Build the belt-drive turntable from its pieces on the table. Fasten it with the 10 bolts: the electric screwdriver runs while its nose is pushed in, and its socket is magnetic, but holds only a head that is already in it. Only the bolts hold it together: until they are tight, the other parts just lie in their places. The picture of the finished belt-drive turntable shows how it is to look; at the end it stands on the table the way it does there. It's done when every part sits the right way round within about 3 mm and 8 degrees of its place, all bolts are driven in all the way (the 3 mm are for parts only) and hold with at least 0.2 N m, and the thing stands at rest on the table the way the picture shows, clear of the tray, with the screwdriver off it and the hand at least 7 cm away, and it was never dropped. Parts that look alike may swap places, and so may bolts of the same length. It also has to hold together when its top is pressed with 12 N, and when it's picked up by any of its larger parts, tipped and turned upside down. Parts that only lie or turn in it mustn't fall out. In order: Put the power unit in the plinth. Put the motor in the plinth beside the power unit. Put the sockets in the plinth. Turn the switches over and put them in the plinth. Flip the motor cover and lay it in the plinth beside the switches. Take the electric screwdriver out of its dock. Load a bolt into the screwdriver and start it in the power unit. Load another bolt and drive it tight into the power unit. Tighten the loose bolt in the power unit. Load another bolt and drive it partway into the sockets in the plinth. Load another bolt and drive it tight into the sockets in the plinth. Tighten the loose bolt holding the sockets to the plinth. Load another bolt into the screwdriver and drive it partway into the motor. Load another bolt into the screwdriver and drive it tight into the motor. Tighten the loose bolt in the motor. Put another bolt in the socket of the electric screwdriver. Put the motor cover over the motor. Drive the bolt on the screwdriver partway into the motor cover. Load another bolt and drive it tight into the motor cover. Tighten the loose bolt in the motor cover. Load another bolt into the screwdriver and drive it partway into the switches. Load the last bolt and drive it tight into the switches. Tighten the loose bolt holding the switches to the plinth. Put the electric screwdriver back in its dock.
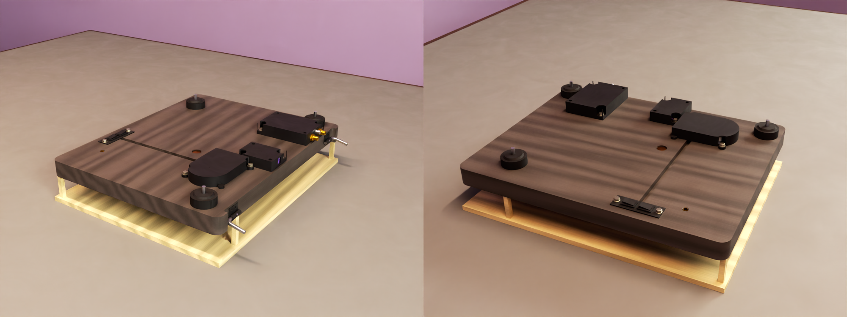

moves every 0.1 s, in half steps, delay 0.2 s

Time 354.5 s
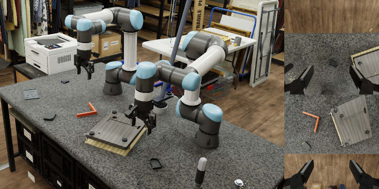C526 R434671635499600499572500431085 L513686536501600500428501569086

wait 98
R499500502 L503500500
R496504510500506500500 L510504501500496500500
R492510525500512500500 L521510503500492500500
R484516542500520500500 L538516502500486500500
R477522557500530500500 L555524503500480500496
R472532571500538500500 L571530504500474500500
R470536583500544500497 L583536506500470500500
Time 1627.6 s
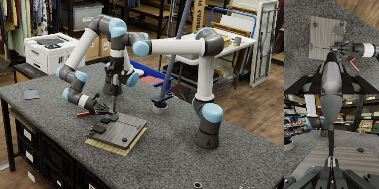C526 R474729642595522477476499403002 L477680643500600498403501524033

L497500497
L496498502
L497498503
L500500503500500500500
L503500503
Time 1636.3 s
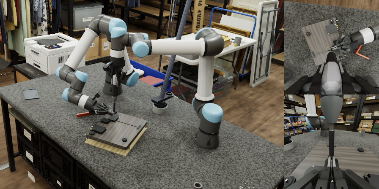C526 R474730642595523477476499403001 L477680643500600497421502561033

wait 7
L500498500
L500496500
hold
L498494499500488500500
L498494499500462500500
L500496500500442500500
L500498500500434500500
L500498500500442500500
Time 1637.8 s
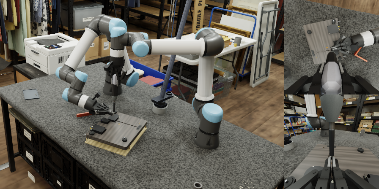C526 R474729642595522477476499403002 L477680643500600497416502555033

L500500500500470500500
hold
hold
hold
L501500498
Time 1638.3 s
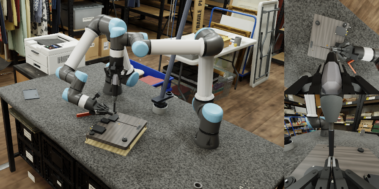C526 R474729642595522477476499403002 L477680643501600498401502513033

L503498497
L500498497
L496498499
hold
L497498503
L502498504
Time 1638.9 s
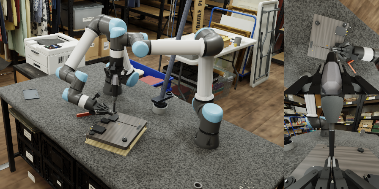C526 R474729642595523477476499403002 L477680642501600498401501513033

L503498503
L504498498
hold
L500498497
hold
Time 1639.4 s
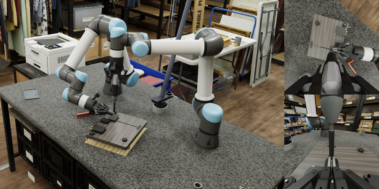C526 R474729642595523477476499403002 L477680643501600498401501513033

L497498500
L499498502
L500498503
L503498503
L503498500
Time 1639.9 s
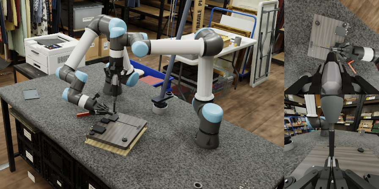C526 R474729642595523477476499403002 L477680642501600498401502513033

L503498497
L500498497
L498498499
hold
L499498502
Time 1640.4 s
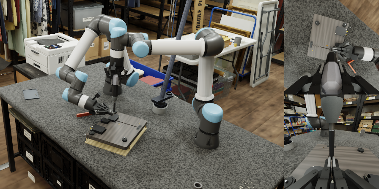C526 R474729642595523477476499403002 L477680642501600498401501513033

L500500503
L502500501
hold
L501500498501506498500
L500500500501524498500
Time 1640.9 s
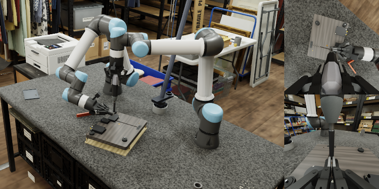C526 R474729642595523477476499403002 L477680643501600498401501513033

L502500501500542500500
L500498503500550500500
L499498502500550500500
L499498502501544498500
L500498500501528498500
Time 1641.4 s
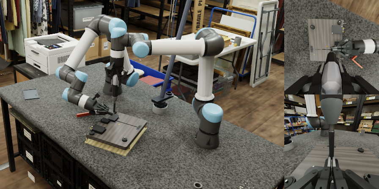C526 R474729642595523477476499403002 L477681643500600497408501540033

L500498500503500500500
L500498500502484501500
L500498500500488500500
hold
hold
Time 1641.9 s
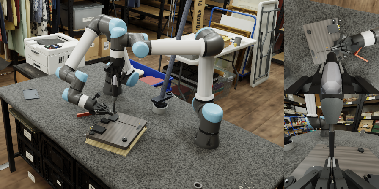C526 R474729642595523477476499403002 L477681643500600498416502554033

hold
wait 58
R500500500500500500514
hold
hold
R500500500500500500488
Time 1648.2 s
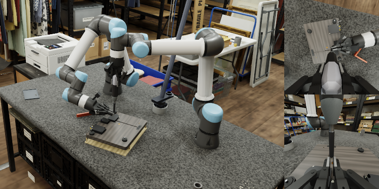C526 R474729642595523477476499403007 L477681643501600498415502552033

hold
L499490502
L499482502
L500470500
L500462500
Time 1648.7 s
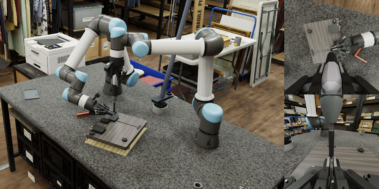C526 R474729642595523477476499403006 L477680643501600498415502552033

L500464500
L500474500
L500484500
hold
hold
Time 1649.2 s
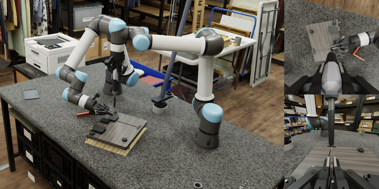C526 R474729642595523477476499403006 L477672643501600498415502552033

hold
hold
hold
hold
hold
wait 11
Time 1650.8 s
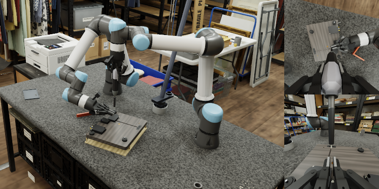C526 R474729642595523477476499403006 L477672643501600498415502552033

hold
hold
hold
hold
hold
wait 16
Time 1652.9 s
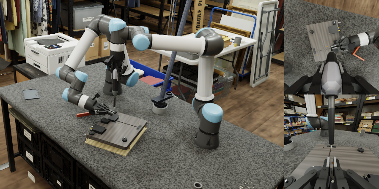C526 R474729642595523477476499403006 L477672643501600498415502552033

hold
hold
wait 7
R499500502 L505500497
R496500502 L515504492500496500500
R493500502 L530510487500492500500
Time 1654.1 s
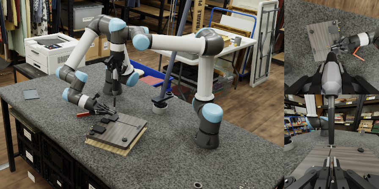C526 R474729642595523477476499403006 L477672643501600498415502552033

R489502504 L545520479500488500500
R481502507497498500500 L562526472500484500500
R472502510495498503500 L575528470500482500500
R460504518488496511500 L583530466499480502500
R451506529481494515500 L583532463499480502500
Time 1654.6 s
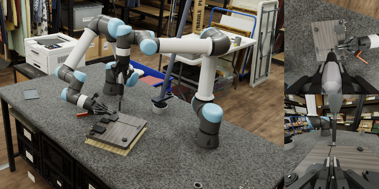C526 R472730643595523477476498403006 L485676639500600498411501546033

R439508539474492520500 L577532467498482499500
R429508547466490526500 L565528475500484497500
R423508552462488531500 L548520481498486499500
R420510555462486531500 L533512487498490499500
R420512555464484532500 L517504493
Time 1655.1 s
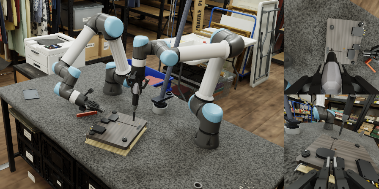C526 R456731652592532476484474405006 L508686629500600498404500528033

R416512554464482532500 L505500497
R417512552464480532500
R417514555467478532500
R417512555468478533500
R414510555468476533500
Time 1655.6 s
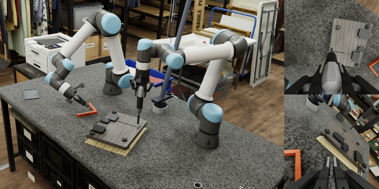C526 R433735667583549474510441420006 L513688627501600498403501524033

R417510555469474532500
R417510555468472533500
R417510555471472533500
R416510554474470533500
R414510555474468533500
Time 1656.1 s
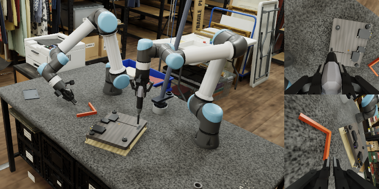C526 R410737682572565474545428447006 L513688627501600498403501524033

R414512555474468533500
R414514555477468533500
R417514555479466533500
R417512558479464533500
R419510556479464533500
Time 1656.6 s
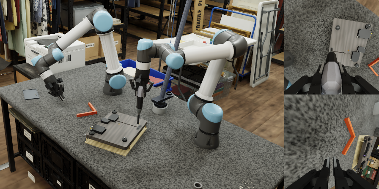C526 R389740696559577474574436479006 L513688627501600498403501524033

R416510556482464532500
R416510556485462532500
R416512556485460532500
R414512555487460533500
R416510554488462532500
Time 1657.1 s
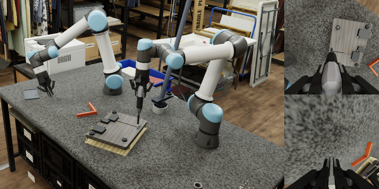C526 R364743713541588477590463521006 L513688627501600498403501524033

R418508553489462530500
R425508549492464527500
R437506538494468524500
R451506529497476519500
R466504521499484513500
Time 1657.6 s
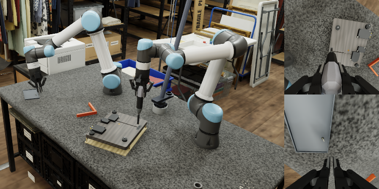C526 R342745728524595478582492556006 L513688627501600498403501524033

R482502511499492507500
R493500505
R499500502500500503500
hold
hold
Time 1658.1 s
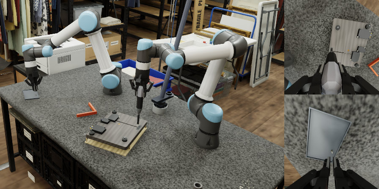C526 R334746733518596479575501567006 L513688627501600498403501524033

hold
hold
hold
hold
hold
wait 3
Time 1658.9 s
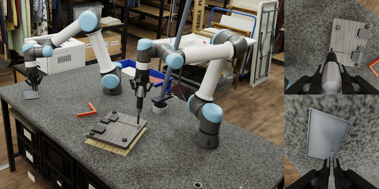C526 R334746733517596480575501567006 L513688627501600498403501524033

hold
hold
hold
hold
hold
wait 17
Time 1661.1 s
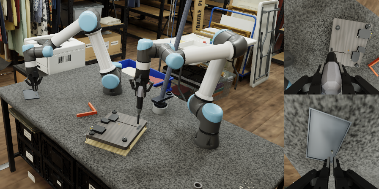C526 R334746733517596480575501567006 L513688627501600498403501524033

hold
hold
hold
hold
hold
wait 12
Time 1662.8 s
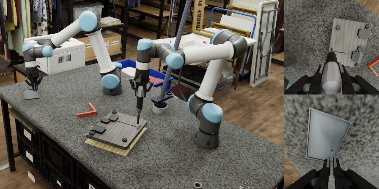C526 R334746733517596480575501567006 L513688627501600498403501524033

hold
hold
hold
hold
hold
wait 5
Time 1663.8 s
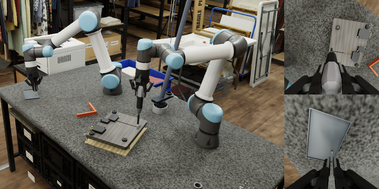C526 R334746733517596480575501567006 L513688627501600498403501524033

hold
hold
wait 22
R500502500500498500500 L500500500
R503508497500494500500 L500508500
R505514494500490500500 L500518503
